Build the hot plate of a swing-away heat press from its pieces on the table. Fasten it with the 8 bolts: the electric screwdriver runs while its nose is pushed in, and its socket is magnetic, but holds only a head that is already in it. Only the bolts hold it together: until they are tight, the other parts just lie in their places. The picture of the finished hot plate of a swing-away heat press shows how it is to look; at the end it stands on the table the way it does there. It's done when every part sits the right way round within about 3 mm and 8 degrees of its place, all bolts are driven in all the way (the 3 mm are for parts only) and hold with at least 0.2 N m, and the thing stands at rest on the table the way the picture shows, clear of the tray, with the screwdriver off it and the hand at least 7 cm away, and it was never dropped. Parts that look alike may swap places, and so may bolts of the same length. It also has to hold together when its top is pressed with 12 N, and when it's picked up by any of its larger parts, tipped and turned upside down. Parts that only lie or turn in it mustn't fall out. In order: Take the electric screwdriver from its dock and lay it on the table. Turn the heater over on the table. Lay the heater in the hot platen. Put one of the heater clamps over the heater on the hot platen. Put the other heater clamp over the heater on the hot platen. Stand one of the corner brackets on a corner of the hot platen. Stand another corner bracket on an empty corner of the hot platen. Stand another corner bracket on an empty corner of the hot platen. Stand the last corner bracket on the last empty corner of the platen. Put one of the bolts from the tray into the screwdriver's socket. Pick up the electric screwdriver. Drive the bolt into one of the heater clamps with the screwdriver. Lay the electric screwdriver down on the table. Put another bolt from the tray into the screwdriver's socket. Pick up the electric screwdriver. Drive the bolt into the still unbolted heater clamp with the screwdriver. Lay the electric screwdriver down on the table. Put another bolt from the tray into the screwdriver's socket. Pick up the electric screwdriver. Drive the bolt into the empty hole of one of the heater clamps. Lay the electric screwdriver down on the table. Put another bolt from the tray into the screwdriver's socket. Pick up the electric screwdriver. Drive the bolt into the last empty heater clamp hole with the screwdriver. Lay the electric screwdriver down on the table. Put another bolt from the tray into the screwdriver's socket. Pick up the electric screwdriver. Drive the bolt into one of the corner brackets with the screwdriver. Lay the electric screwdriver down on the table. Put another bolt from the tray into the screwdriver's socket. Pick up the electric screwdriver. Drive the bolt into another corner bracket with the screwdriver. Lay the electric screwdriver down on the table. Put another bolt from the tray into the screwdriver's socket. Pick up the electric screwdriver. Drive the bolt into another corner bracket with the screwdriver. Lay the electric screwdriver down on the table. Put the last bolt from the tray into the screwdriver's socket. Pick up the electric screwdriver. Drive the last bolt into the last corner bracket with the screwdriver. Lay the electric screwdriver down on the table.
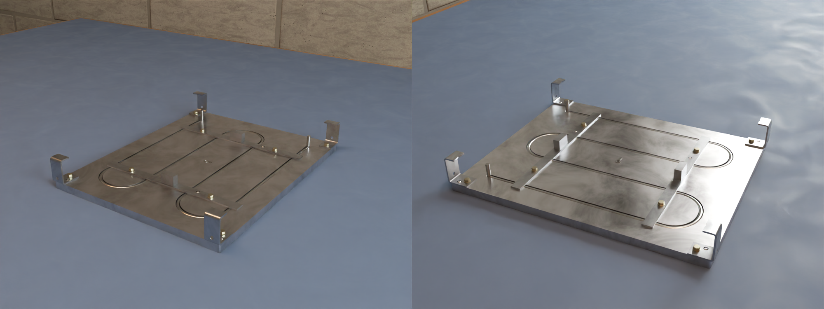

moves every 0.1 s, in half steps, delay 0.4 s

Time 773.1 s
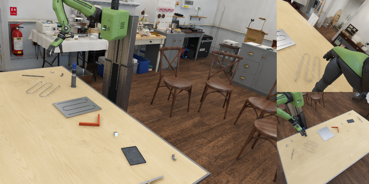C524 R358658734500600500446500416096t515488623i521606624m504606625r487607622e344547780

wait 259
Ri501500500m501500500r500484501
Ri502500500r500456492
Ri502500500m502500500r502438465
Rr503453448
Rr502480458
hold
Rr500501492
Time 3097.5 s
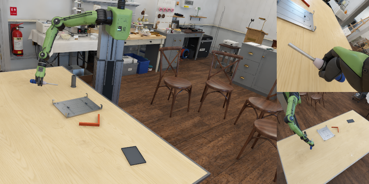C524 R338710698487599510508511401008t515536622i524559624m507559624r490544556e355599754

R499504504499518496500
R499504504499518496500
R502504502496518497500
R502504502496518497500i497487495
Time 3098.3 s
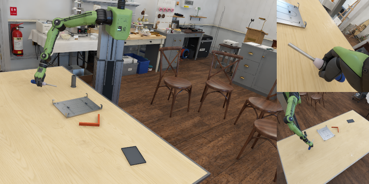C524 R338713701495599510482509402008t515536622i524559624m507559624r490544556e356602757

R500498500i499489496
hold
hold
Rt502521491
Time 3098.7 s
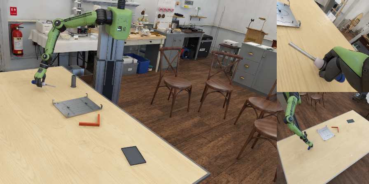C524 R338714702499600509470508405007t515537622i522559623m506559623r490544556e356603758

hold
hold
hold
Rt502521492
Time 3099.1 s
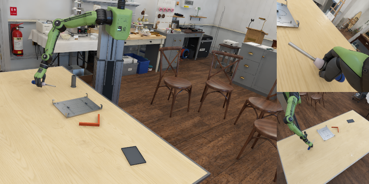C524 R338714702500600508469508405007t515537622i523558623m506559623r490544556e356603758

hold
hold
hold
Rt503521491
hold
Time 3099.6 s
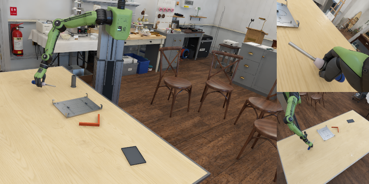C524 R338714702500600508469508405007t515537622i523558623m506559623r490544556e356603758

hold
hold
hold
Rm500491496
hold
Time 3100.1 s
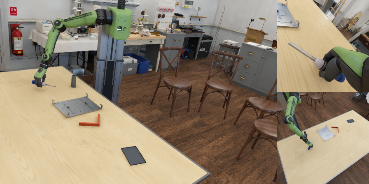C524 R338714702500600508469508405007t515537622i523558623m506559623r490544556e356603758

hold
Rm499492496
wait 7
Ri498490497
hold
hold
Rt502520492i499488496
hold
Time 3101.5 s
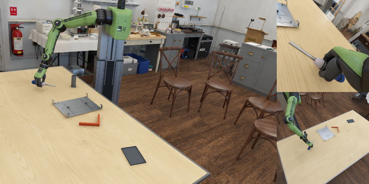C524 R338714702500600509469508405006t516537622i523558623m507558623r490544556e356603758

hold
Ri498489496
hold
hold
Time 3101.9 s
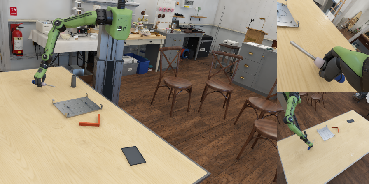C524 R338714702500600509469508405007t516538622i523559624m507558623r490544556e356603758

hold
hold
hold
hold
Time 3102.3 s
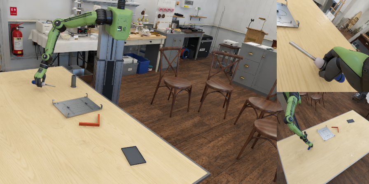C524 R338714702500600509469508405006t516537622i523559624m507558623r490543556e356603758

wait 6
R500500500500502502500
R496506499499504506500
R494512499496508510500m499491496
R498518498496510510500t501520492
R507522495496508510500
R509522495497506506500m499491495
R507520497497502504500
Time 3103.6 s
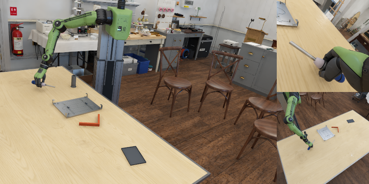C524 R338715702498600508467507406006t516537622i523559624m507558623r490543556e356604759

R500516500498500502500
R498512502
hold
Ri499490497
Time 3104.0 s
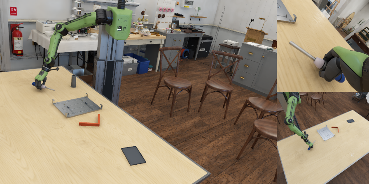C524 R338720701493600506461503408006t515537622i523559624m506558623r490543556e359611762

R500500500
hold
hold
R502502500t502518493i499492497m500492496
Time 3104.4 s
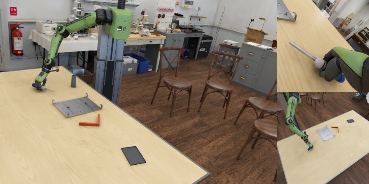C524 R338722701493600505462502408006t515537622i523558623m506558623r490543556e361615763

Rt501508498i499497499m500497499
Rt500499500i500501500m500501500
Rt500498500i500502501m499502500
Rt500501500i500501501m500499500
Rt501500500i500502501m500500499
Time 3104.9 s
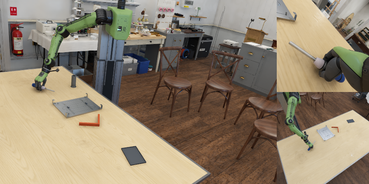C524 R338722701492600505461502408006t515537622i523558623m506558623r490543556e361615763

Rt501499500i501504501m500502500
Rt501499499
Ri501505501m500502500
hold
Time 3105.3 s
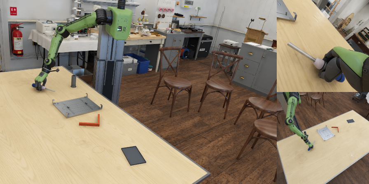C524 R338722701492600505461502408010t515534623i523558623m506560624r490543556e361615763

Rt500499500i501508501m500502499
Rt500499500
Rt500496500i501511502m500503499r500500501
Rt500493501i501513503m500504500r500498505
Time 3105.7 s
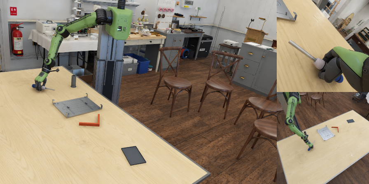C524 R338722701492600505462502408014t515532622i523559623m506563624r490543556e361615763

Rt500490502i501517503m500506501r500499505
Rt500485501i500524502m500512501r500499505
R498502500t500487500i500525501m500508501r500499505
Rt500494500i500522501m500504501
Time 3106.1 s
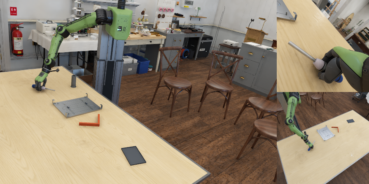C524 R338722701493600505462502408019t515531622i523562623m506566624r490543556e361615763

Ri501519500m500502500r500499503
Rt500497501i501522499m500506501
Ri501520498m500506500
Rt500497500
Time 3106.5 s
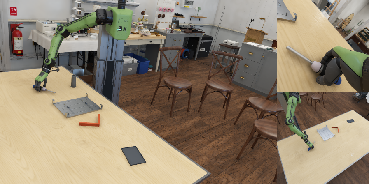C524 R338722701492600505462502408047t515515624i523577624m506577625r490541563e361615763

Ri501500500
Ri500490502
Rt500503500i500492502m500500501
Rt501514499i499488502m500495500r500500498
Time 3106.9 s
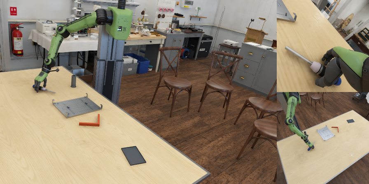C524 R338722701492600504462501408063t515511625i523597624m506581625r490540566e362616763

Rt501524496i499483502m500490498r500500497
Rt500495500i500486501m500503500r500500501
Rt499487501i500485500m500507501
Rt499484502i500485500
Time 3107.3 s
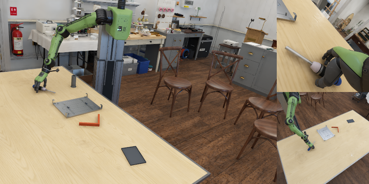C524 R338722700492600505462501408064t515511624i524598624m506582625r490540566e362615763

R504500515i500484500
R502490511t500499500i500484500
R501476508504500499500i500486500
R499458504506500499500
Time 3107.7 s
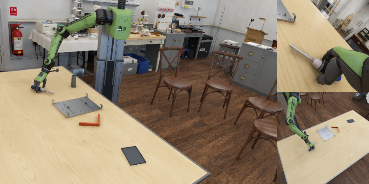C524 R338722699492600504462501408056t515516624i523592625m506581625r490540565e362616763

R499450504508502499500i500505500
R502454502508502499500i500509500
R504466501508502499500
R502482500
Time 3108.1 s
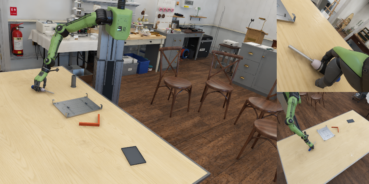C524 R338720700493600505461502408055t515510625i523576625m506584625r490540566e360613762

hold
hold
hold
hold
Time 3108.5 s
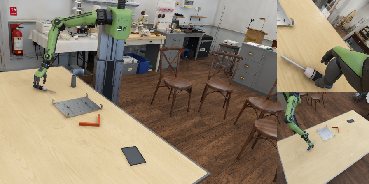C524 R338711700493599511460507408058t515510625i524582625m506584625r490540566e355599755

hold
hold
hold
hold
hold
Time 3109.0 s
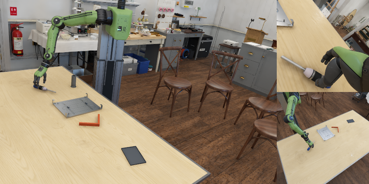C524 R338710700493599511460508409058t515510625i524583625m506584625r490540566e355598754

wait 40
R500496500502502502500
R502488500502506511500
R502478500504508521500
R502470502503510529500
R499464504501512531500
R499462506499512532500
R497462508499510532500
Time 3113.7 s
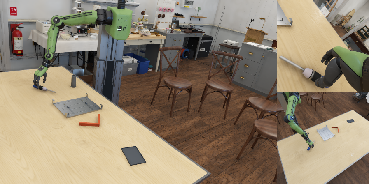C524 R338709700489599512457507410058t515510625i523583625m506584625r490540566e355596753

R492462509499510532500
R486460512499510532500
R479460515499512532500
R475458516499512532500
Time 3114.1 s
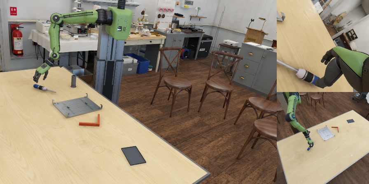C524 R337701701468594515450497414058t515510625i523583625m506584625r490540566e354591747

R470458519499512532500
R466458519499512532500
R471464515500510526500
R480472513501508520500
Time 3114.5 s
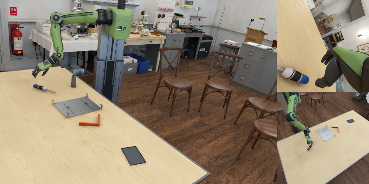C524 R333693704449584517445483418058t515510625i523583625m506584625r490540566e354590745

hold
hold
R500498500
hold
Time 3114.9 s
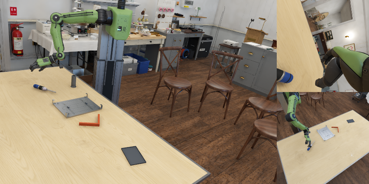C524 R327684707435573521444472422058t515510625i523583625m506584625r490540566e354590746

hold
hold
hold
hold
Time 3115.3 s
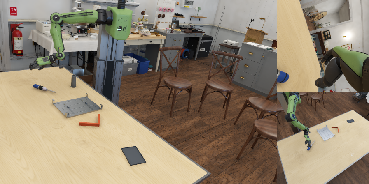C524 R326683708433571522444470423058t515510625i523583625m506584625r490540566e354590746

R500500500
hold
hold
hold
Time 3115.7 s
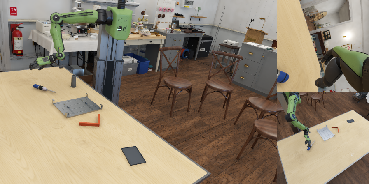C524 R326683708433571522444470423058t515510625i523583625m506584625r490540566e354590746

done
